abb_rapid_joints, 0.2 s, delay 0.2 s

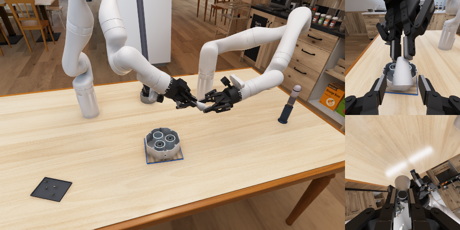R joints 45 27 21 114 -87 53 -82, 397 107 988, 0 79 -62, -87 31 39, 17. L joints -60 66 -59 121 -31 41 133, 397 170 954, 0 -97 -26, -100 0 -1, 52. Camera 1028 -170 1438, -76 24 -61, 28 96 2
T_ROB_R: MoveAbsJ [45.1,27.4,20.7,114.5,-86.8,52.8,-81.8], vmax, fine, tool0;
T_ROB_R: g_MoveTo 17.1;
T_ROB_L: MoveAbsJ [-60.3,65.9,-58.8,121.5,-31.3,40.8,132.6], vmax, fine, tool0;
T_ROB_L: g_MoveTo 52.2;

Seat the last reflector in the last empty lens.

T_ROB_R: MoveAbsJ [44.6,25.9,21.4,114.8,-84.3,53.3,-83.4], vmax, fine, tool0;
T_ROB_R: g_MoveTo 12.4;
T_ROB_L: MoveAbsJ [-61.1,65.3,-58.5,120.9,-30.8,42.3,132.2], vmax, fine, tool0;
